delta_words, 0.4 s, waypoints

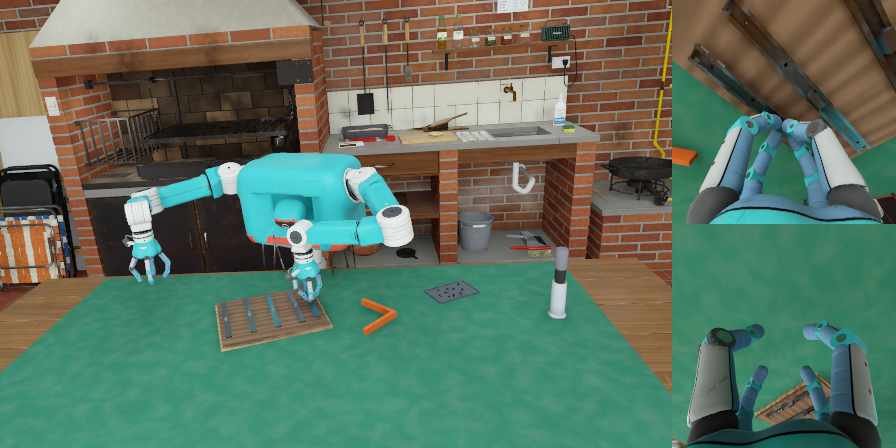R -635 656 1482, 1 100 0, 96 -1 27, 60, tips 0 -37 123, 37 0 123, 0 37 123, -37 0 123. L -140 745 1443, 2 100 0, -96 2 -27, 4, tips 0 7 122, 13 0 123, 0 -11 123, -14 0 123. Base. Camera 1543, -2 33 94, 100 7 0

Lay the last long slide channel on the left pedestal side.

R right 0 close 1t500500500i500500500m500500500r500500500 L down 5 away 1 tipaway 0 close 4t500496498i493498496m501508495r506499497 B499500500
